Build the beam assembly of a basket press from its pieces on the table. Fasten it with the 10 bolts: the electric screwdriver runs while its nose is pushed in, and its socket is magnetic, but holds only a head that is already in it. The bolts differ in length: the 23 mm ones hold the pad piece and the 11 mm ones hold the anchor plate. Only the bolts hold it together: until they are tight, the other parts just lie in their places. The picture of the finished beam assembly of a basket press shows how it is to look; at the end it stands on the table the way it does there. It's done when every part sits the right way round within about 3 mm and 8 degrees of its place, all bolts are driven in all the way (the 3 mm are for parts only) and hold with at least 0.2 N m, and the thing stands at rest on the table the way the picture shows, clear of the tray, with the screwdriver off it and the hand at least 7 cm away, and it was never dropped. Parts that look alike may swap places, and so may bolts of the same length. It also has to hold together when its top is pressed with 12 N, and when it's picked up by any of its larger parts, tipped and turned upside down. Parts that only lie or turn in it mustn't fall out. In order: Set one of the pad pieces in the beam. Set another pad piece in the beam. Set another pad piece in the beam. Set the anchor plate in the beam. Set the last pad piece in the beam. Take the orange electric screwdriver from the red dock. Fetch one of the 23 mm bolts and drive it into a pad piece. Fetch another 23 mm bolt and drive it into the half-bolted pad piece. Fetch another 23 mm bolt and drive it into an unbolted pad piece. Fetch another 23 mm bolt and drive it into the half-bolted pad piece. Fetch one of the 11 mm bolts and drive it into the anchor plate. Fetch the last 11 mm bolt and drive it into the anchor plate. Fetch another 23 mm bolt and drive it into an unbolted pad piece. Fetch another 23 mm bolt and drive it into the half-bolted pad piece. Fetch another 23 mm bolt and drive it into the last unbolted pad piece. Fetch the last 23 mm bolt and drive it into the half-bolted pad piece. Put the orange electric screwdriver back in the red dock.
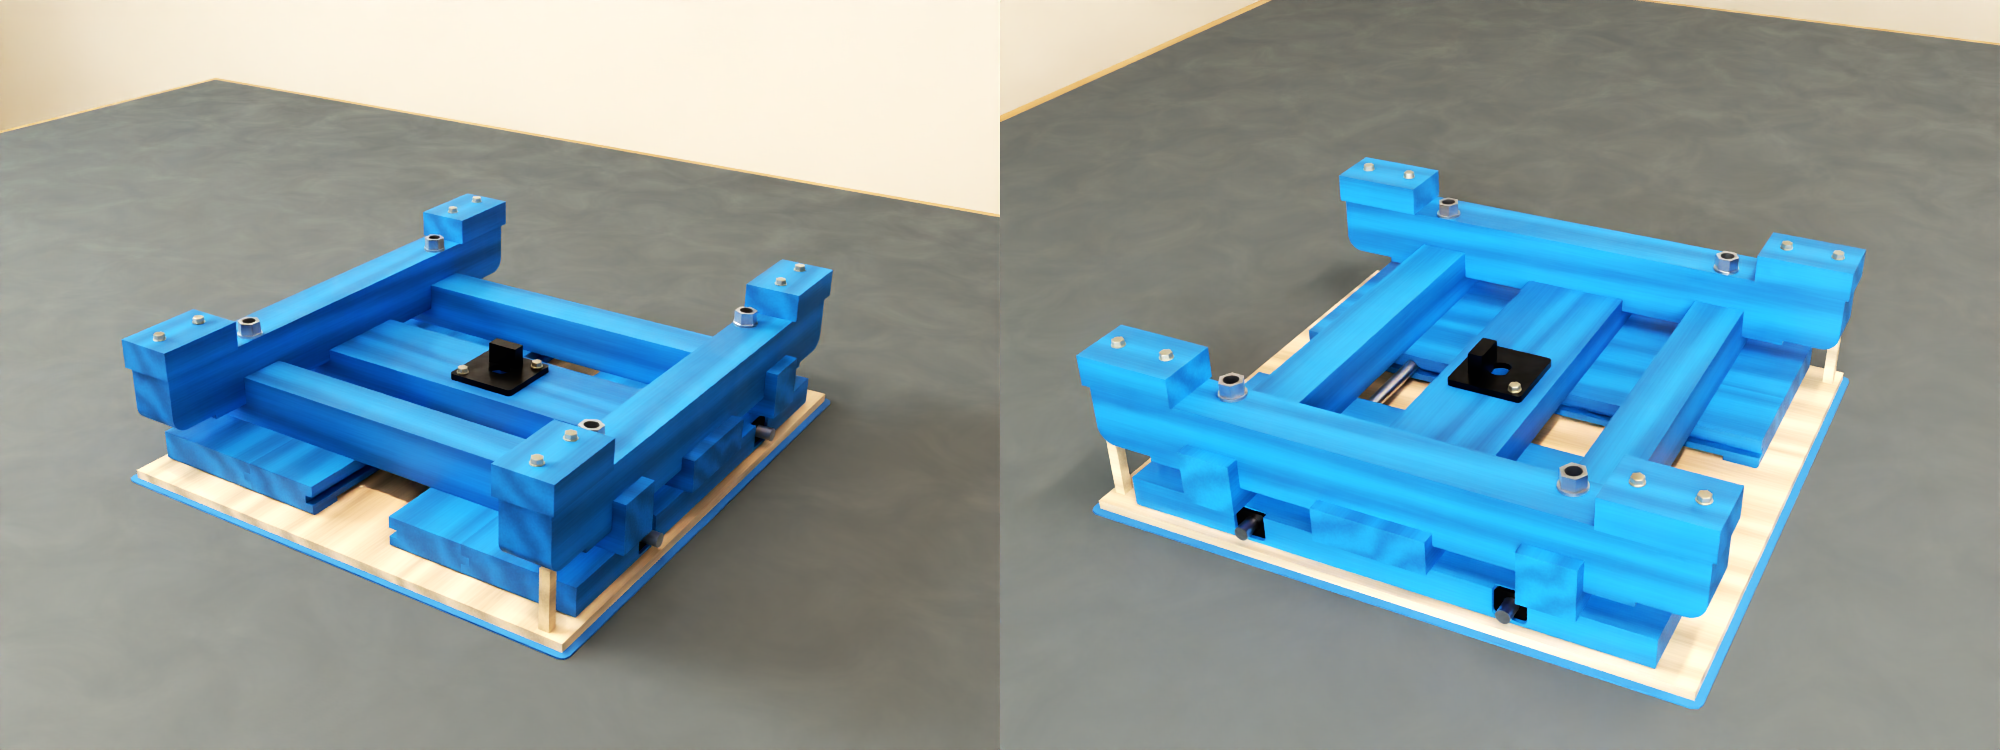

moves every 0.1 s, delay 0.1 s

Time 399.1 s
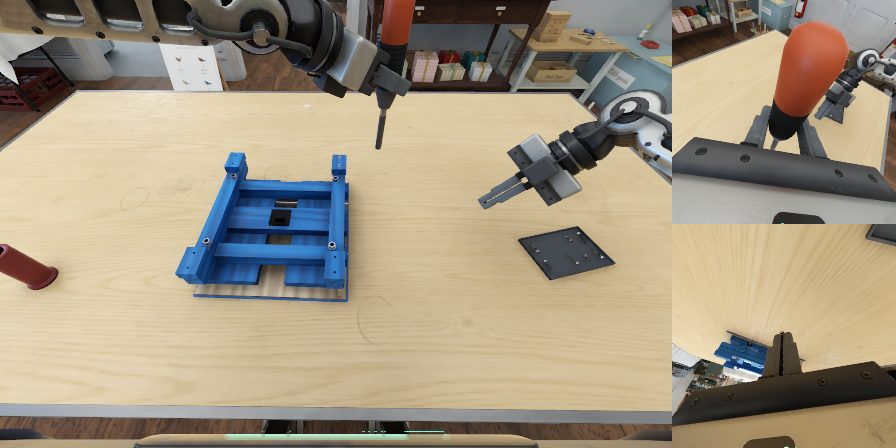C552 R570593337440580501551540424002e621548266 L523544352576550542549499413036e416505298 E500552

R477492506522476511500 L508505502
R477493506523477511500 L502503501
R477494506524478511500 L500502500
R478494506525479510500
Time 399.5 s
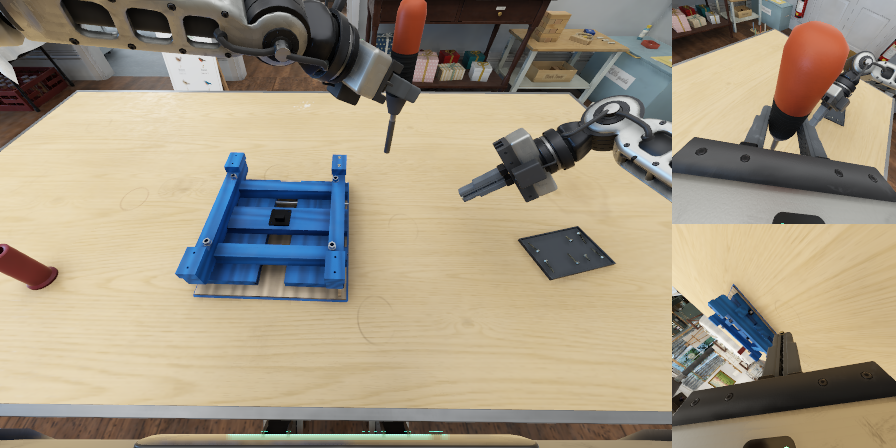C552 R559590339426568501563569464002e618553268 L527547353576550543549499413036e420506300 E500552

R479494507525480510500
R478494507526481511500
R477494506527483511500
R478494506528484510500
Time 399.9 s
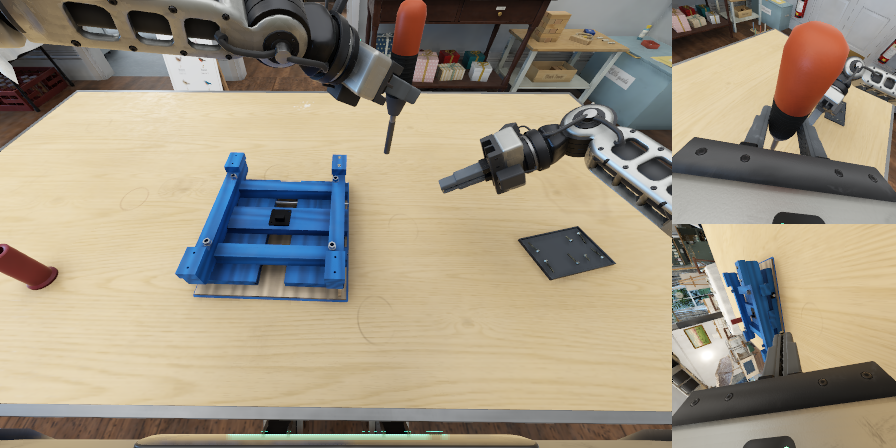C552 R549587342416554501553584513002e614559271 L527547353576550543549499413036e420506300 E500552

R477494506529485510500
R477495506529486511500
R477495506530487511500
R478495506530488510500
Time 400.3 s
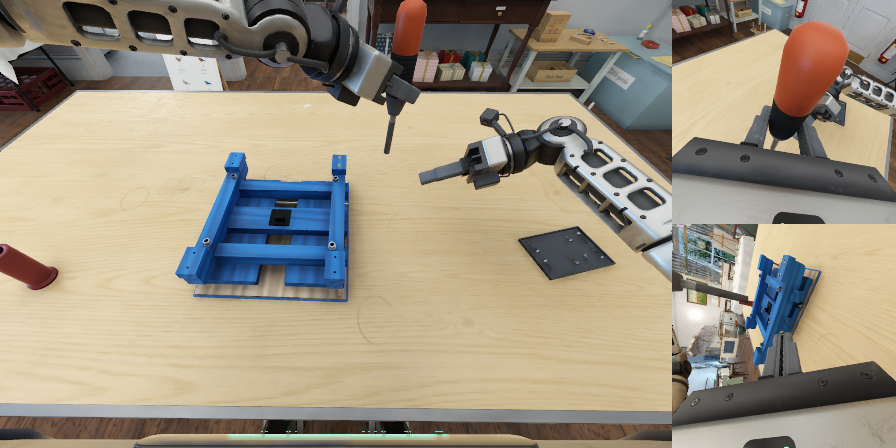C552 R539585345407538501531574559002e608565274 L527547353576550543549499413036e420506300 E500552

R478496506531490510500
R478496506531491511500
R479496505530493511500
R480495506530494510500
